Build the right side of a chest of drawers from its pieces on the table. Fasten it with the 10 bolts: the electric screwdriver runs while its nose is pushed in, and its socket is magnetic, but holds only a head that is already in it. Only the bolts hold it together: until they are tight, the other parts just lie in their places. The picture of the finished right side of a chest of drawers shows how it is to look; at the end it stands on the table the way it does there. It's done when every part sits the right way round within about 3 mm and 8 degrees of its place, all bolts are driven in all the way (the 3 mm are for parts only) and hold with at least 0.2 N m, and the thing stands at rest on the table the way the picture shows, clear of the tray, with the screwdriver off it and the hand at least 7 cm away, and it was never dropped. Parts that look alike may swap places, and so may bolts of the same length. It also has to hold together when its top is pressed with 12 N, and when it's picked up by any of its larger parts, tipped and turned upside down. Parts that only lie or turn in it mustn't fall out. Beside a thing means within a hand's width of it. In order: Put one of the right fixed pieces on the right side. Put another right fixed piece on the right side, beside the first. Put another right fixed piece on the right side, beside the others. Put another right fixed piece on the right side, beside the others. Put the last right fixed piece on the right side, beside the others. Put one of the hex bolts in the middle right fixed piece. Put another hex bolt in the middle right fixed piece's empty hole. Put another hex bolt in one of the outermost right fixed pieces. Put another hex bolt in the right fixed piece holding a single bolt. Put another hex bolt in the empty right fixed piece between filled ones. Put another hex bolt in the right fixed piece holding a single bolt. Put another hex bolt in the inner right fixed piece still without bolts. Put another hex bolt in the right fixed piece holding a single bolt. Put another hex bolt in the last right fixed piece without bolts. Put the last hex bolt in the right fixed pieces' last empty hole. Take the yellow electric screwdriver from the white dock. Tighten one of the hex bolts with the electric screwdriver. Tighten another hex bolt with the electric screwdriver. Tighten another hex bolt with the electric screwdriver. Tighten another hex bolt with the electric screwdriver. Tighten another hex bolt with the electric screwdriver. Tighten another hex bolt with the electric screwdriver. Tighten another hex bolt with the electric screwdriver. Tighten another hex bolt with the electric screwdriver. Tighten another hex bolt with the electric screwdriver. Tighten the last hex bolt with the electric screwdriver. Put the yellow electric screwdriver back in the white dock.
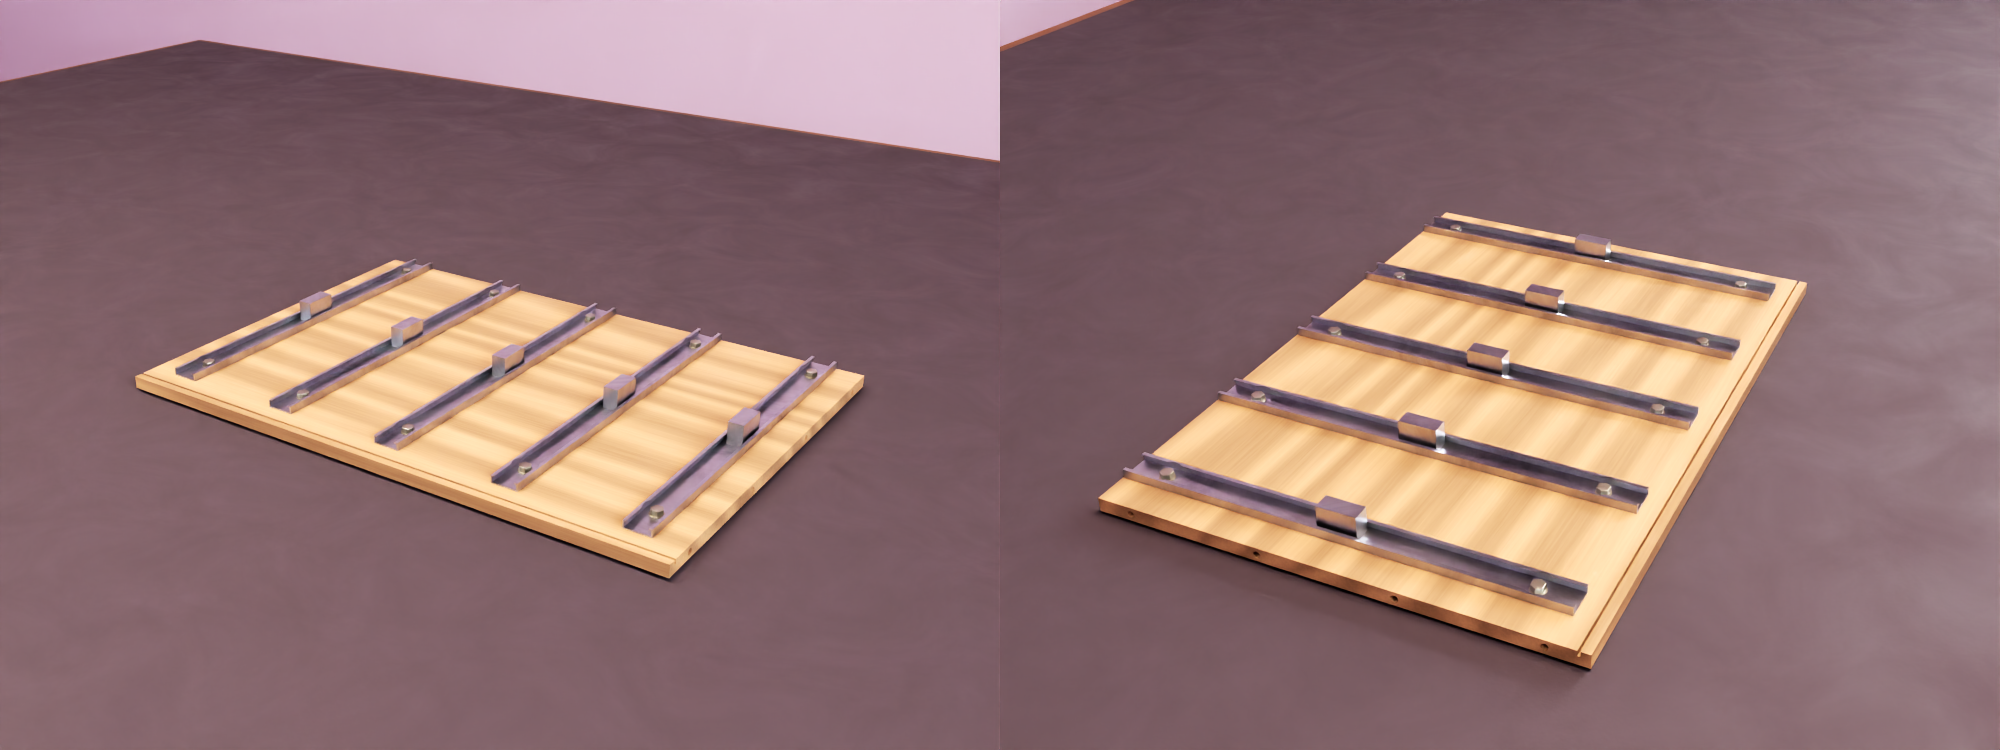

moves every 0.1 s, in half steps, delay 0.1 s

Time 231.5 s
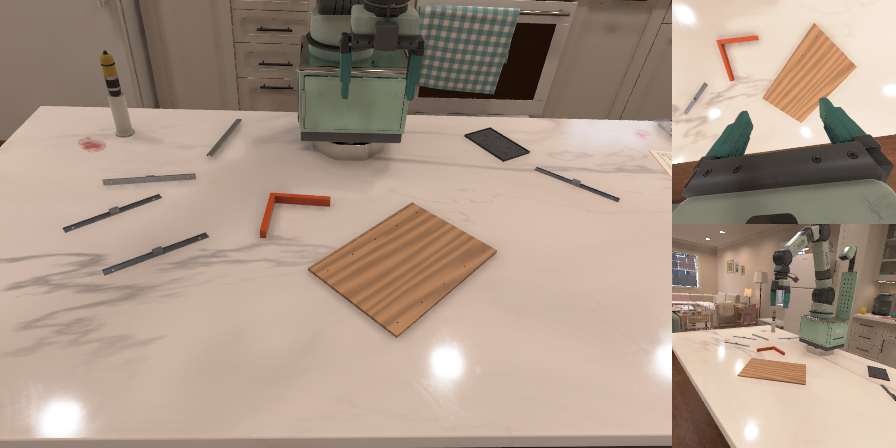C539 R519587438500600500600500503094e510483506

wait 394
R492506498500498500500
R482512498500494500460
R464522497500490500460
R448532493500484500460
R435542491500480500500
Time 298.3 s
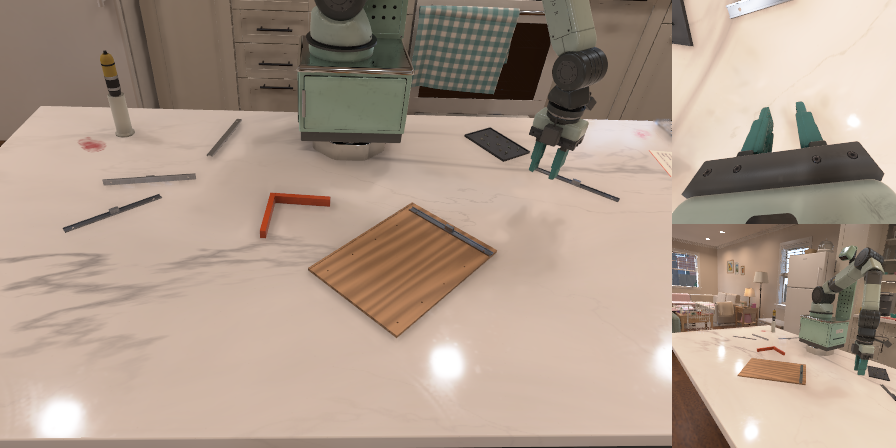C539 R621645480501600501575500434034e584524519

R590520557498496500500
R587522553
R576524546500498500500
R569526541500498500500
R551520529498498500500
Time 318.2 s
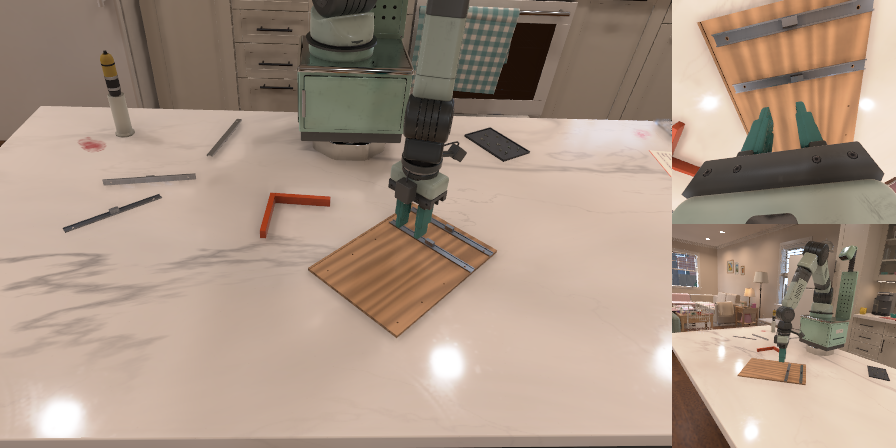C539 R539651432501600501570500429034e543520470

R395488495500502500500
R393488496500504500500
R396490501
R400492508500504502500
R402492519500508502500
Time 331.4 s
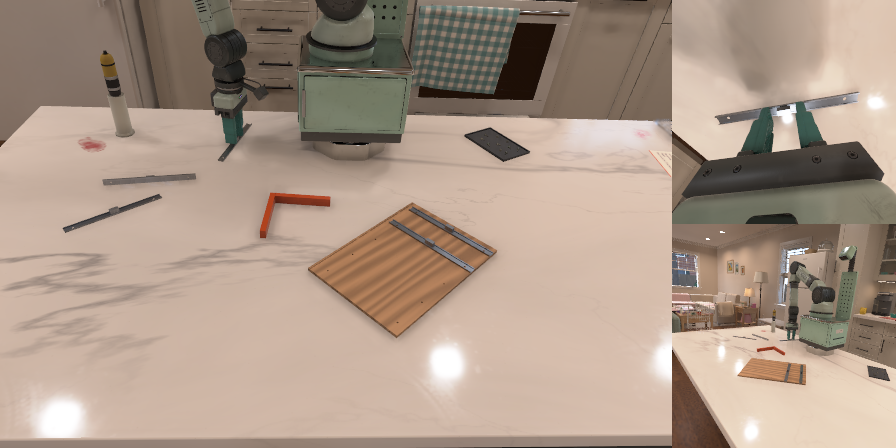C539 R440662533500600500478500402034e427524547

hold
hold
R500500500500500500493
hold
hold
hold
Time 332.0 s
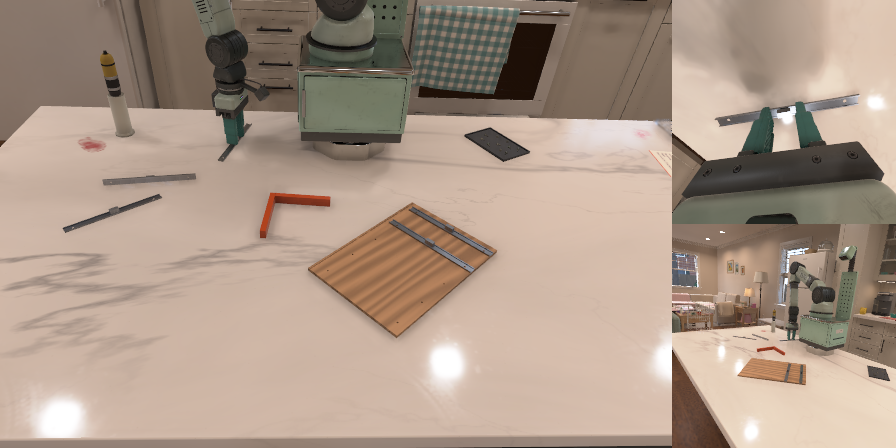C539 R441662533500600500478500402027e426524547

R500500502500500500493
hold
R500500500500500500493
hold
hold
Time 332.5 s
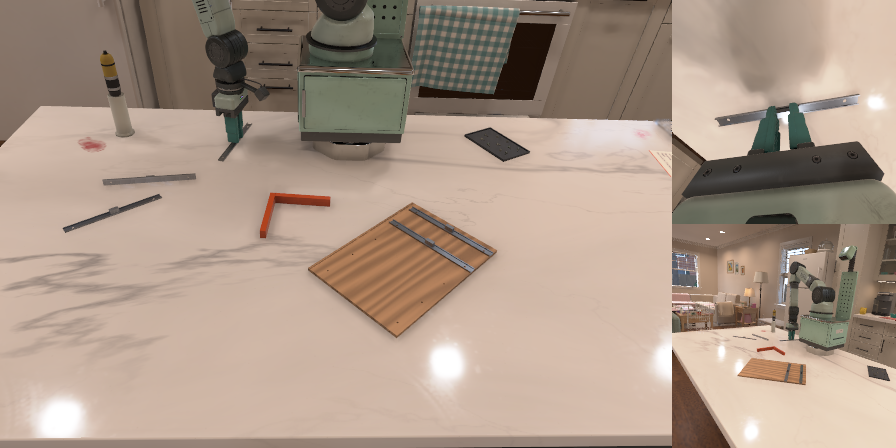C539 R441662533500600500478500402017e426524547

R500500500500500500493
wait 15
R500498500
R500492500
R500482498
R499470494
R497462485
R494460470
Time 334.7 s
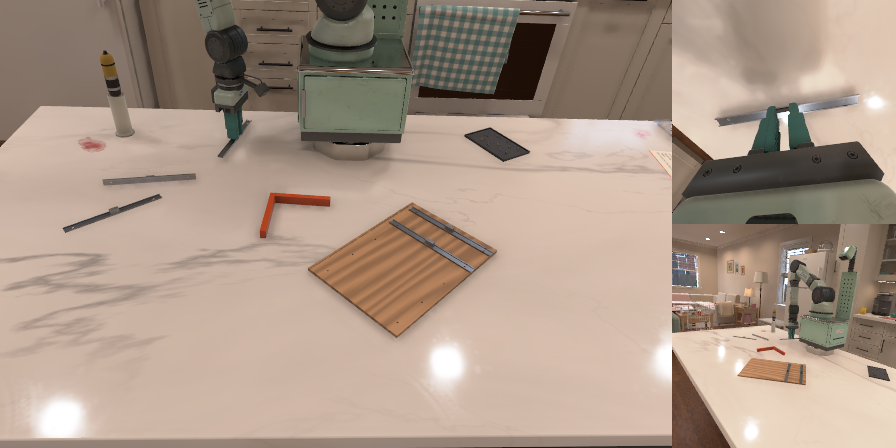C539 R441659533500600500478500402017e429520545

R490462449
R486470430500498500500
R485478413500496500500
R490486400500494500500
R500490394500492500500
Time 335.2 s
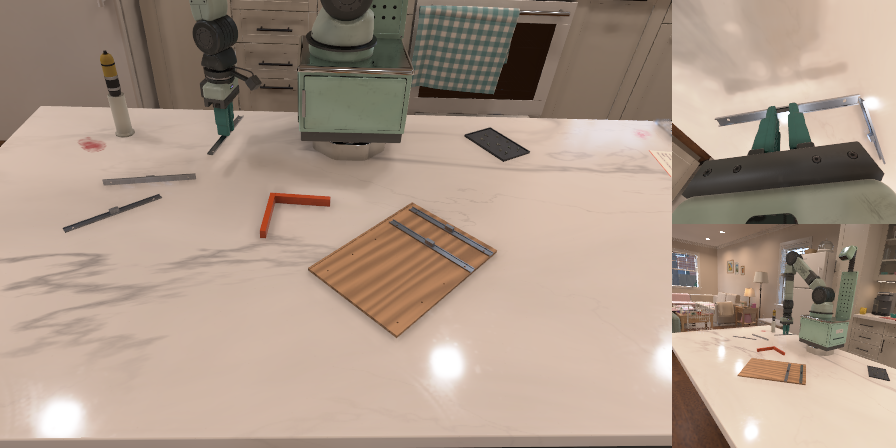C539 R438650517500600500480500402017e437510525

R506492401500492502500
R512492402500490502500
R520492402500490500500
R529494400500488500500
R538498404500486500500
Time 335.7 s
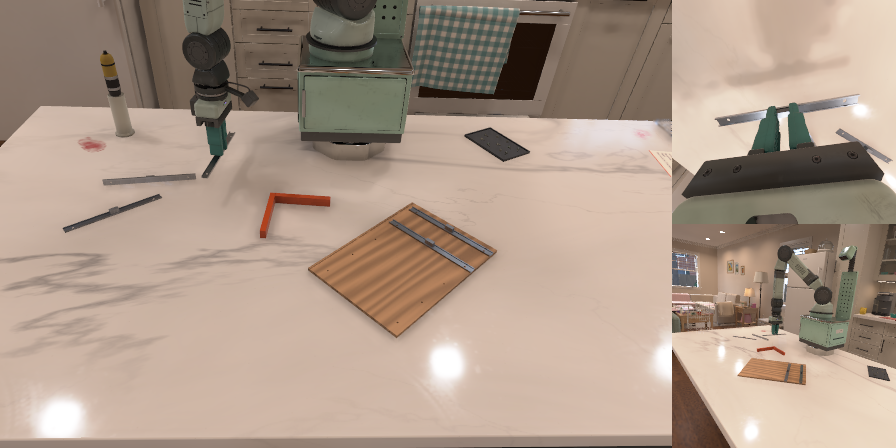C539 R440647490500600500488500401017e453508494

R546500405500486500500
R548498408500486500500
R551498412500484500500
R556498416498482500500
R563498421498482500500
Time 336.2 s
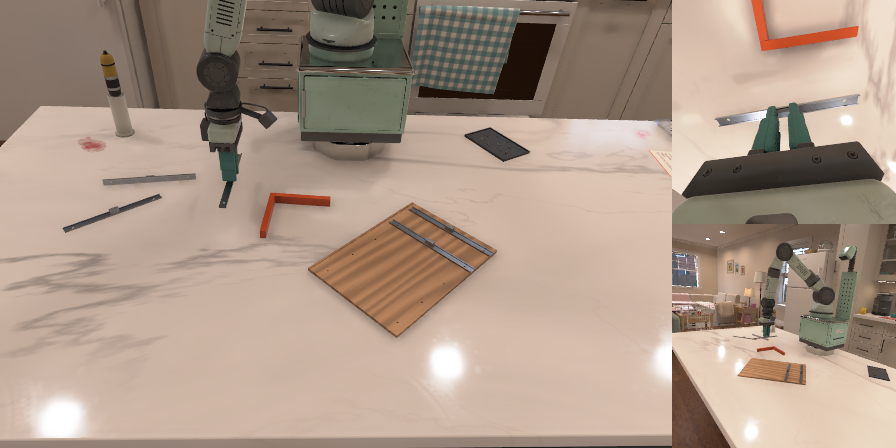C539 R452647464500600500501500400017e476511473

R573500425500482500500
R577502432500480500500
R580506437500480500500
R580508441500480500500
R585508442498478500500
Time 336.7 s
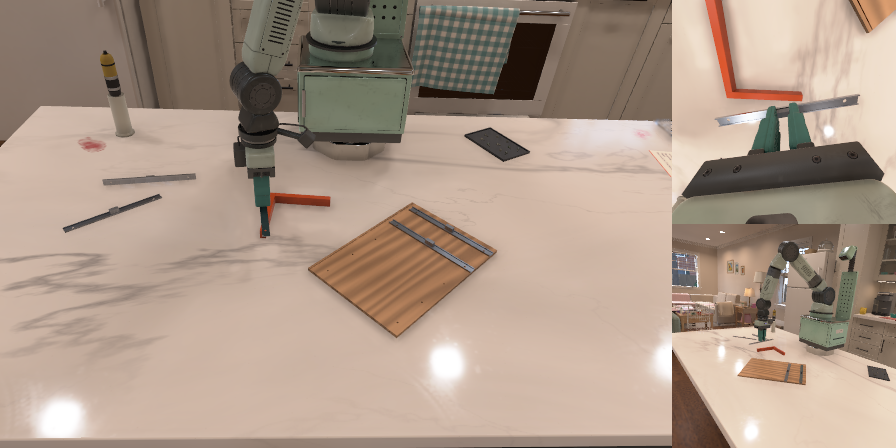C539 R471647444500600500519500402017e497514465

R591504445498478500500
R591502454500478500500e581514494
R596504461500478500500
R597508465500478500500
R598510469500476500500
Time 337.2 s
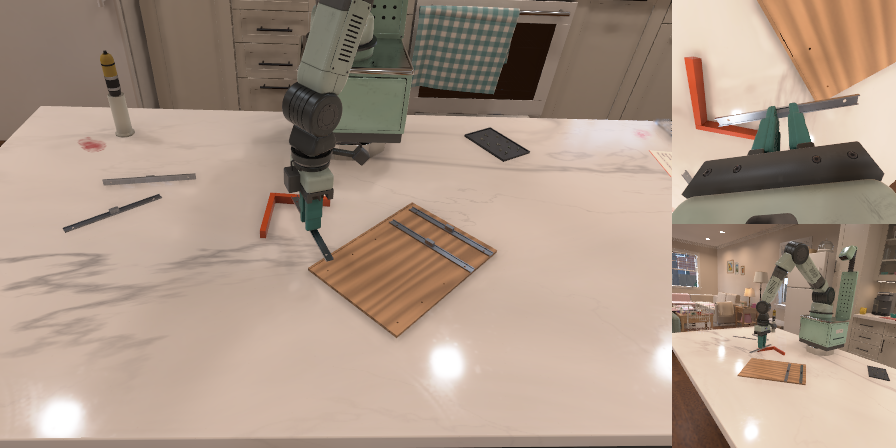C539 R496649430500600500539500408017e518518462

R599512474500474500500
R596512479498476500500
R601512484500476498500
R598512490500476500500
R585512493500478500500
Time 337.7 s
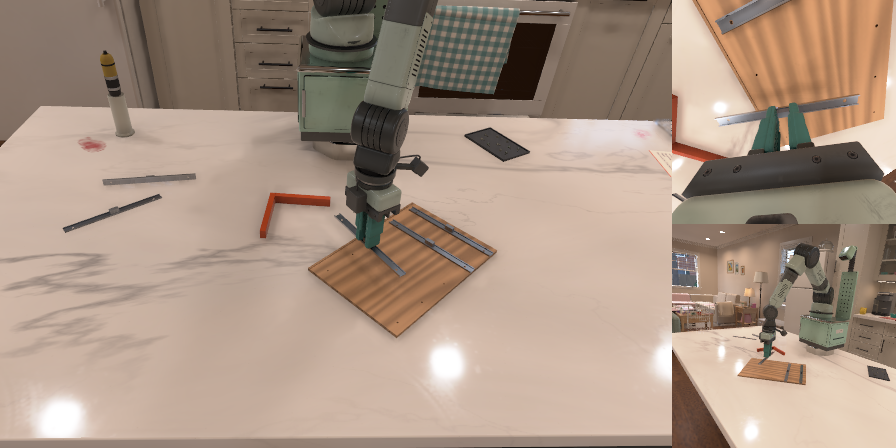C539 R523652424500600500559500419017e536523464

R568512496500482500500
R547508500498488500500
R530506502498492500500
hold
hold
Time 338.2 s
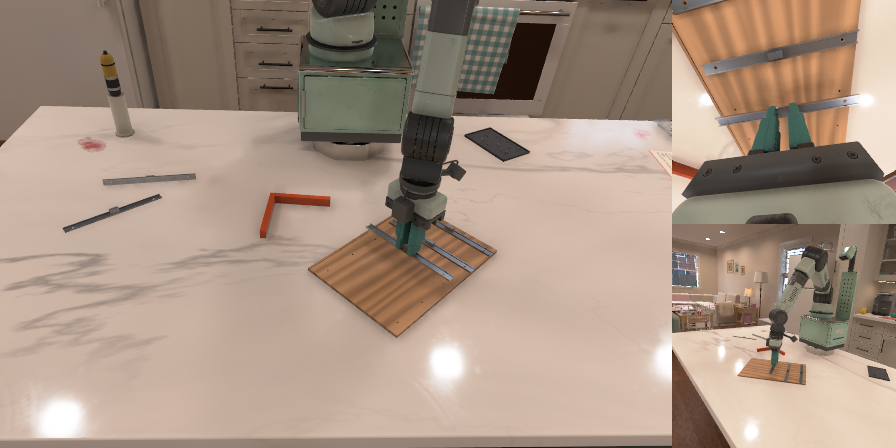C539 R539655423500600499570500429017e545527466

hold
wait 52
R502502500
R502504500502500498500
R502510500
R500514498
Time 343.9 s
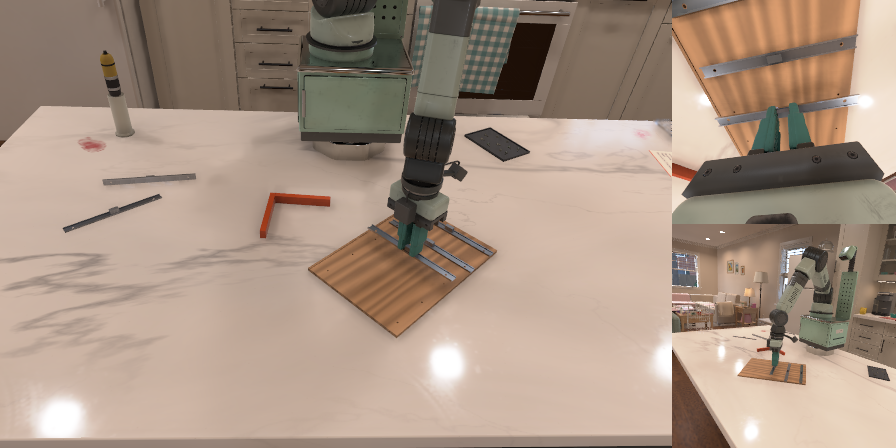C539 R540655423500600500571500429017e545527466

R500516498
R498516500
R498516502
R500512500
R500508500
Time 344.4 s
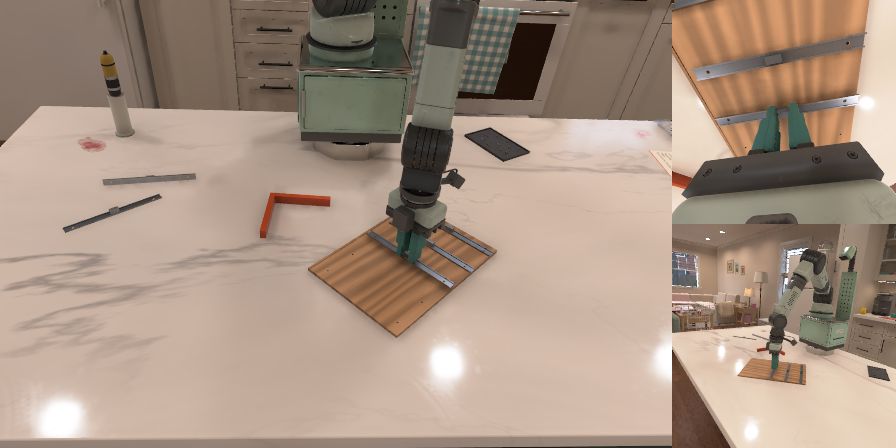C539 R540659423501600500571500429017e545530464

hold
hold
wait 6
R502500500
R504498501
hold
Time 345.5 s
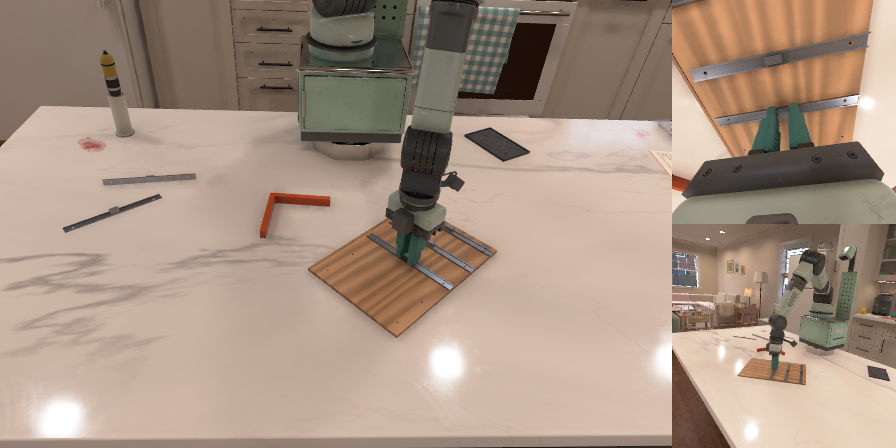C539 R540660423500600500571500429017e545531463

hold
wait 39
R500500500502500500515
R500500500502500500513
hold
hold
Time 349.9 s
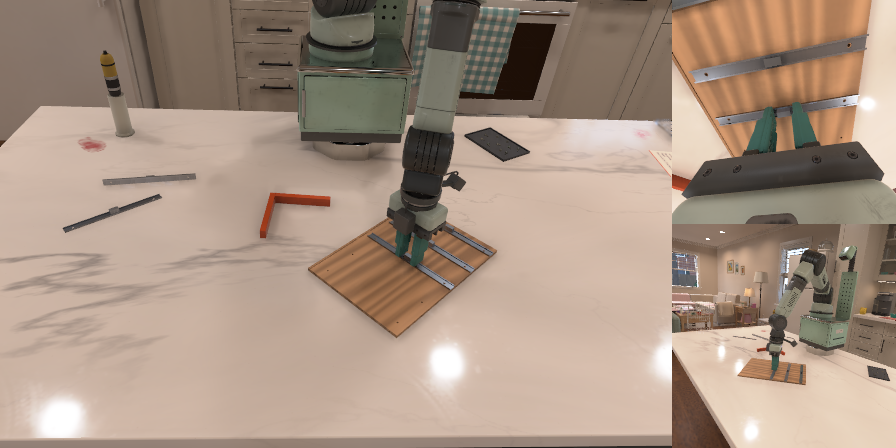C539 R540660423500600501571500429032e545531464

hold
R500496500
R500490500
R496478501
R489468502500500500504
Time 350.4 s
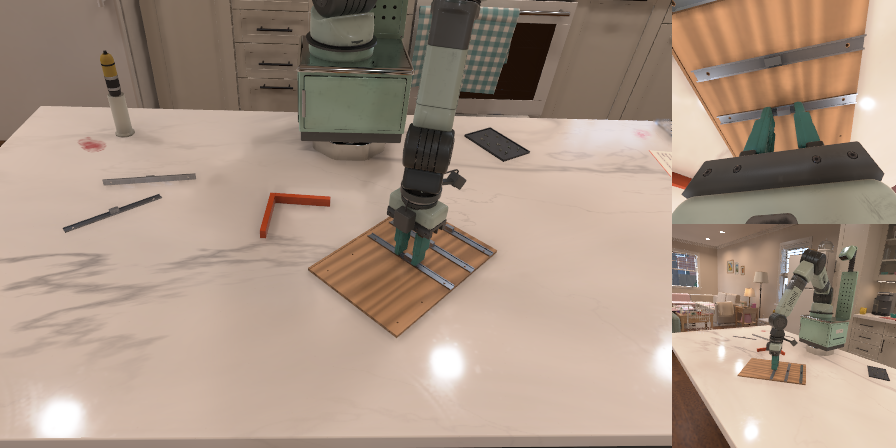C539 R540659423500600501571500429030e545531464

R474462507
R454462513500498500500
R430468520
R415476527500498500500
R404482529500496500500
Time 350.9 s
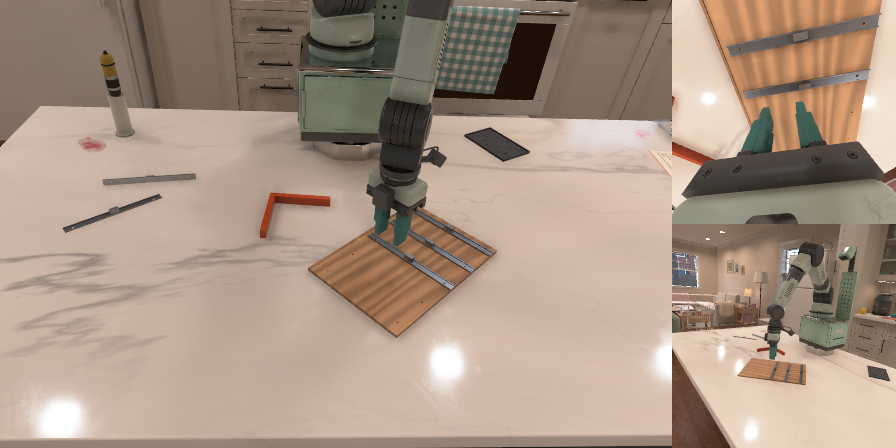C539 R528649426500600501571500430034e538521466

R402488531500494500500e429472496
R399494534500492500500
R399498536500492500500
R394496537500492500500
R399494536500490500500
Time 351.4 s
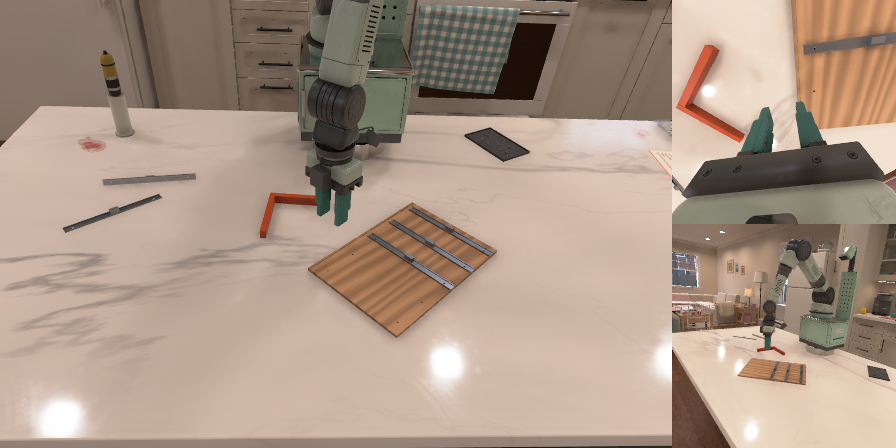C539 R501647436501600500576500435034e517514465

R399494536500488500500
R404498537500486500500
R404498541500484500500
R408496542500484502500
R403496543502482502500
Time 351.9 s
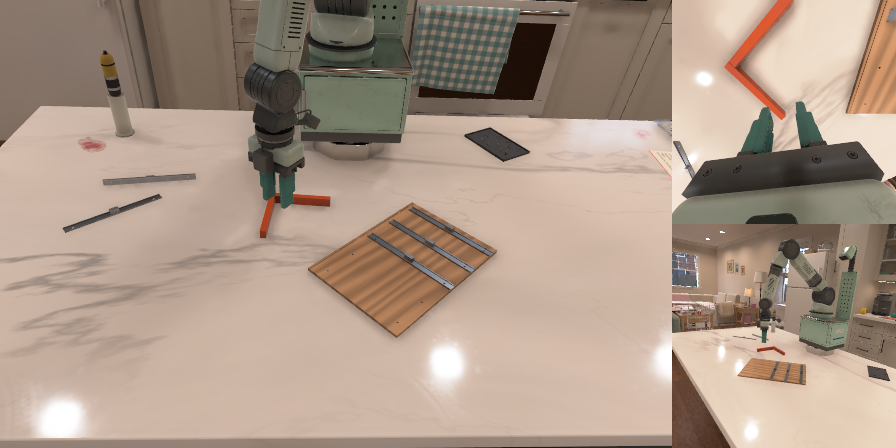C539 R474646447501600500583499445034e492510468

R403498543502482500500
R403500545500480500500
R405500546500478500500
R407504546500478500500
R410508551500476500500
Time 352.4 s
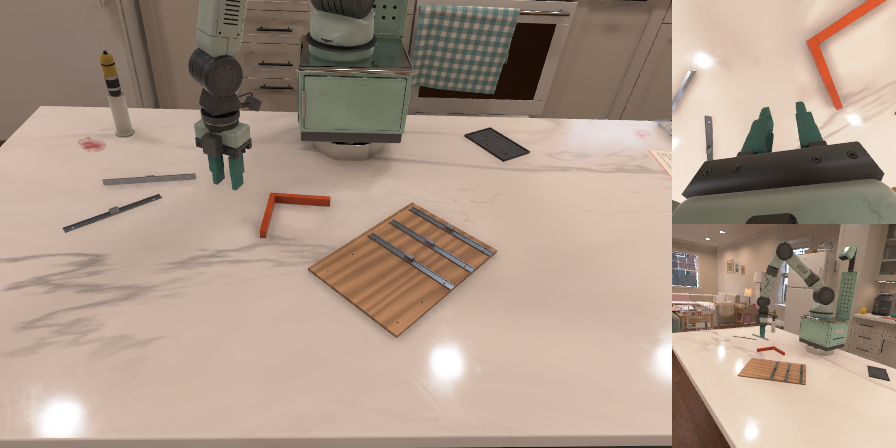C539 R448645459500600500592500462034e471510477

R411510553500474500500
R410510551500474502500
R412510549500472502500
R412510549500470500500
R412512551500470500500
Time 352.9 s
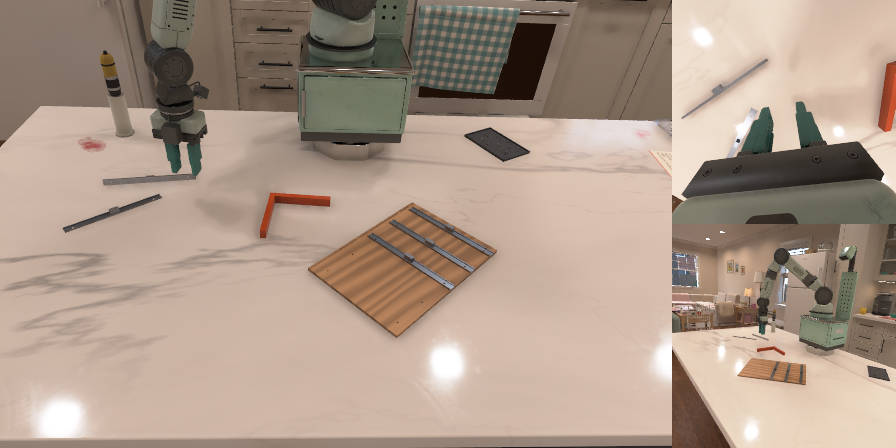C539 R424648473500600500599500487034e451513489

R411516557500468500500
R420516553500470500500
R431518545500474502500e459526541
R453516531500480502500
R467510524500486500500
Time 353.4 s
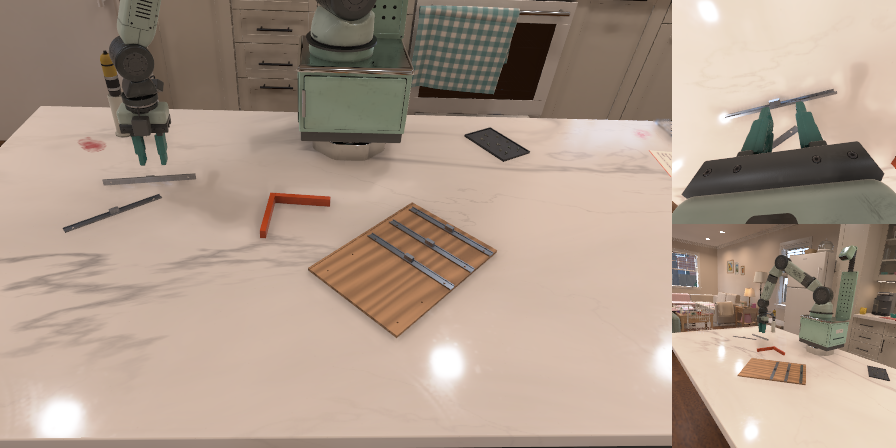C539 R403653487500600500599500514034e436520503

R483504511500492500500
R495502505
hold
R500500500
hold
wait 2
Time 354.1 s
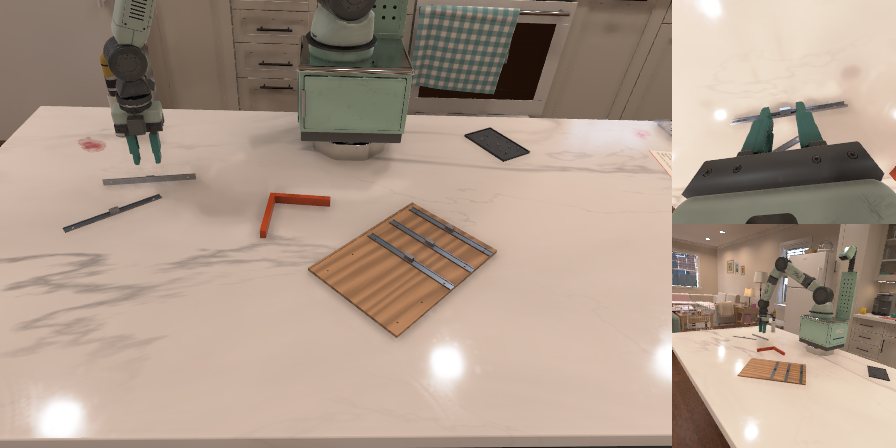C539 R400654489500600500598500519034e433522506

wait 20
R500502500
R500506498
R498514498
R498522500
R500526500
R502526500
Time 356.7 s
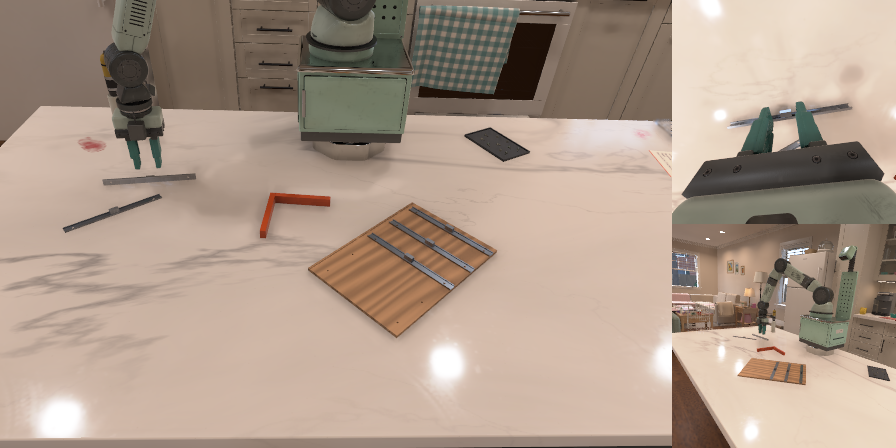C539 R399657489500600500598500519034e432525506

R501524496
R502518492
R500510490
R502504488
R503500486
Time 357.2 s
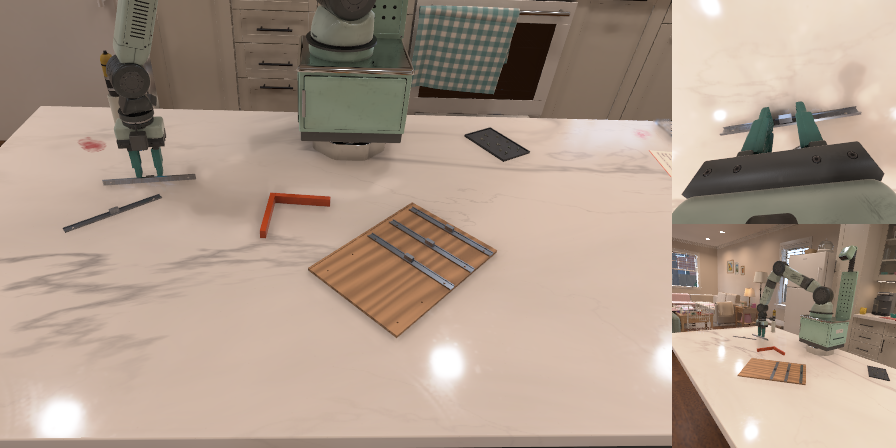C539 R400662487500600500598500519034e431529504

R503500484
R502500482
R503500484
R503500486
R502500490
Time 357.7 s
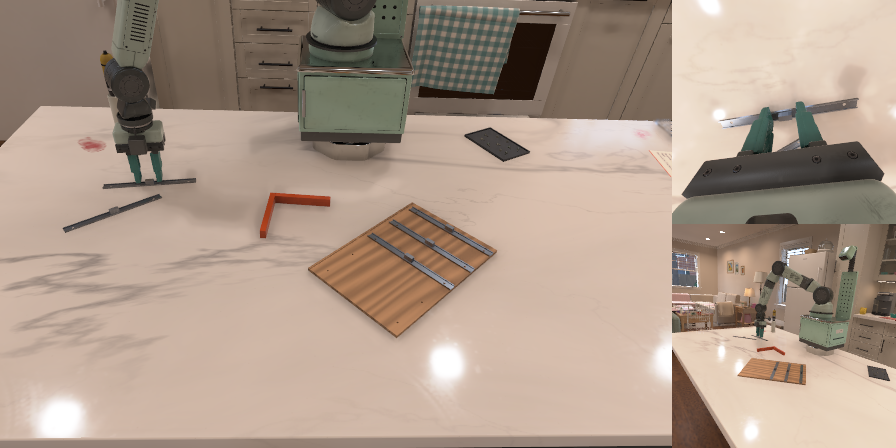C539 R401662483500600500598500519034e432530501

R502500492
hold
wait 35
R498500500
R498502500
hold
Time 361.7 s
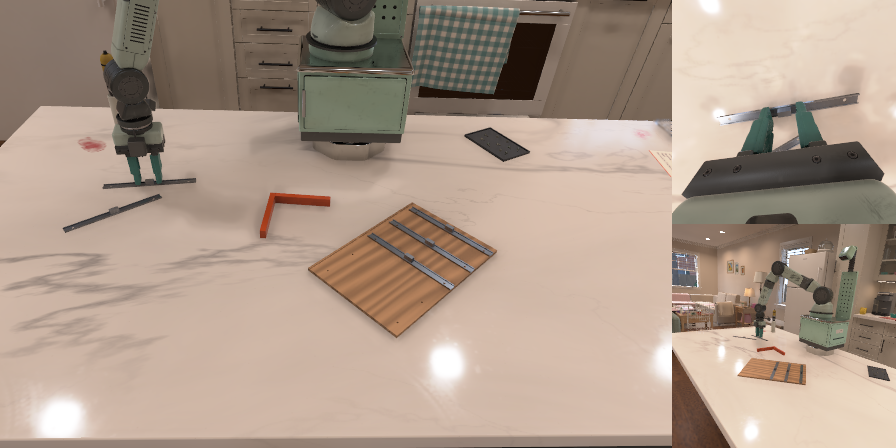C539 R401662481500600500598500519034e432530500

R500502500
R500502500500500500493
hold
hold
R500500500500500500493
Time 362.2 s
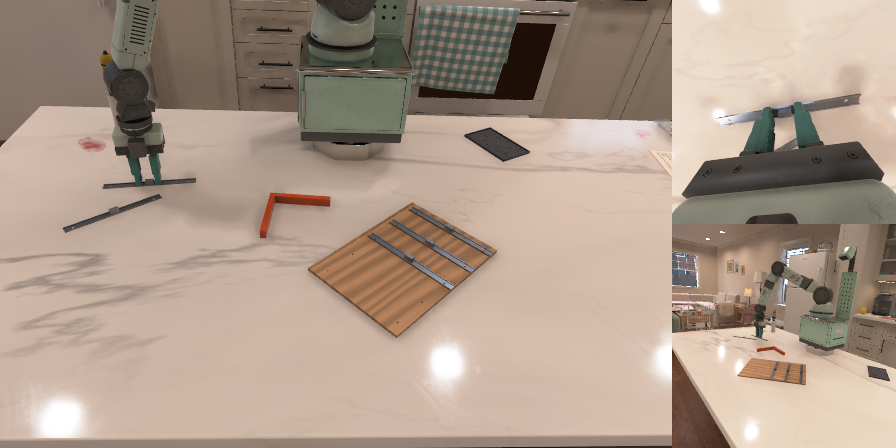C539 R401662482500600500598500519027e432530500

hold
R500500500500500500493
hold
R500500500500500500493
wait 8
R500498500
R500492500
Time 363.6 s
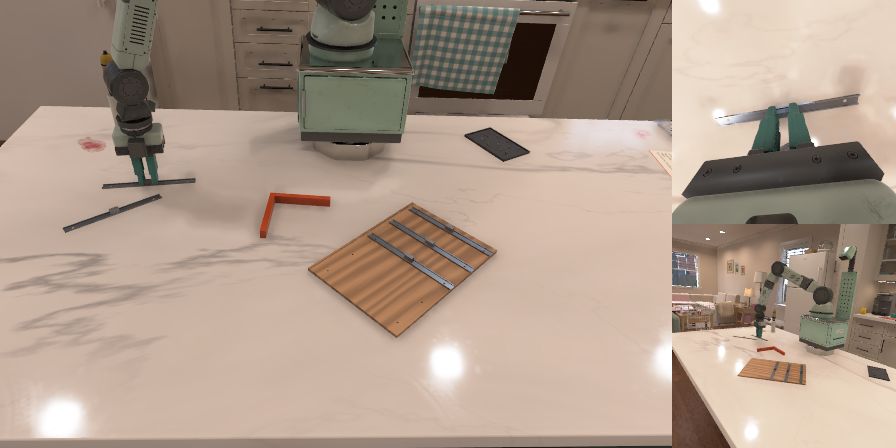C539 R401662482500600500598500519017e432531500

R502482500
R504472499500502500500
R511464494500504500500
R526460485500510500500
R546460477500518500500
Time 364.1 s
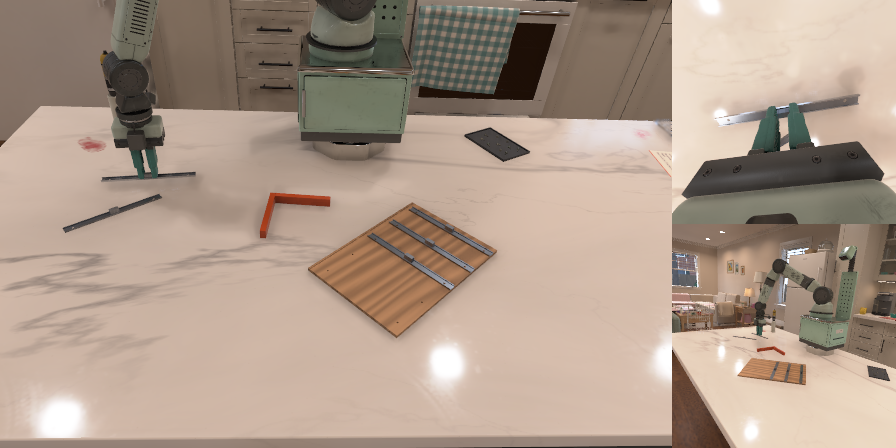C539 R402657481500600500598500517017e434526500

R566468469500526500500
R581478462500532500500
R591486454500536500500
R592490450500534500500
R594494448500532498500
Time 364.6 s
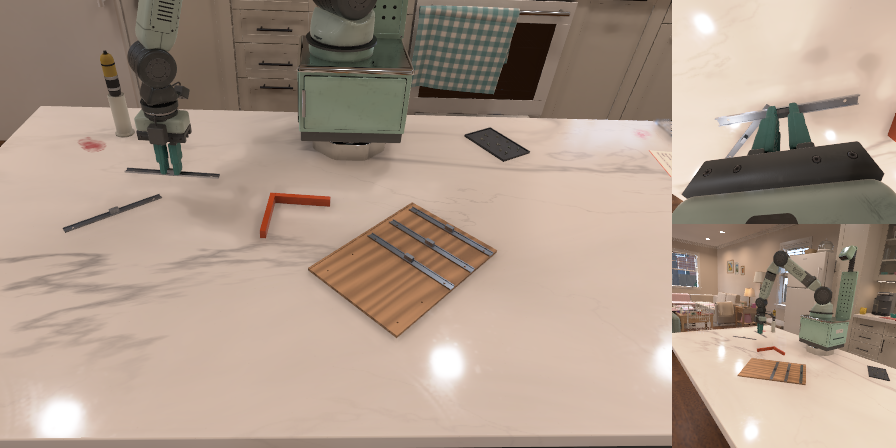C539 R420649472499600500600501492017e448516491

R596496448500532498500
R594498448500530500500
R593496448500526500500
R592494450500526498500
R592494450500526500500
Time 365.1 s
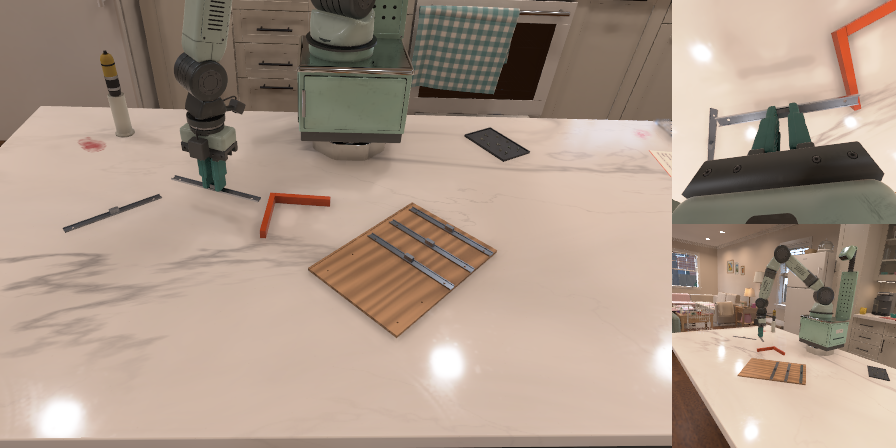C539 R446648457500600500593500464017e467513477

R592498450500522500500
R596500448500520500500e591504466
R593498448500520500500
R593496446498518500500
R593498446498516500500
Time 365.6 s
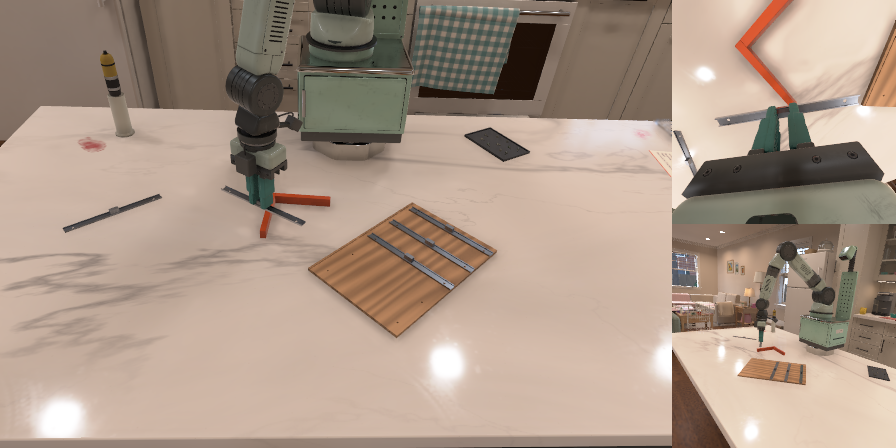C539 R471647443499600500583500445017e490513467

R591502447500514500500
R597506446500514498500
R596508450500512500500
R596510448500510500500
R594512448500508500500
